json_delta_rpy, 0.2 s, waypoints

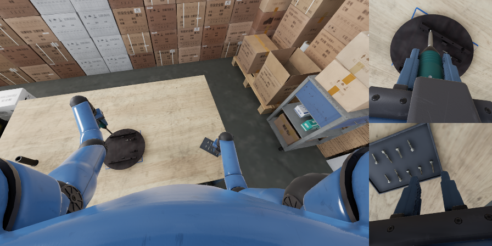R 406 -235 56, 0 0 -100, -63 -77 0, 34. L 548 516 209, 0 0 -100, 50 -87 0, 36. Base. Camera 98 -1 993, 50 -1 -87, -2 -100 0

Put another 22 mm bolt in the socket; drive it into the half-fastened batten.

{"right": {"position": {"x": -1.7, "y": -5.0, "z": -0.3}, "rotation": {"roll": 0.6, "pitch": 1.0, "yaw": 5.5}}, "left": {"position": {"x": -0.2, "y": -0.2, "z": 1.3}, "grip": 0.28}, "base": {"forward": 0.0, "left": -0.5, "turn_left": 0.0}}
